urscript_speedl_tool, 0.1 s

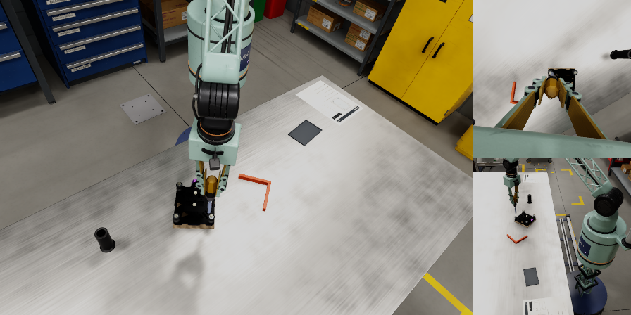R -2 772 527, -1 100 0, -99 -1 11, 32. Base. Camera 1011, 7 76 64, 100 -9 0

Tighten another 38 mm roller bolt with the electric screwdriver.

speedl(in_tool([-0.004, -0.012, 0.034, 0.00, 0.00, 0.00]), a=5)
rq_move(255)
set_base([0.000, 0.000, 0.00])
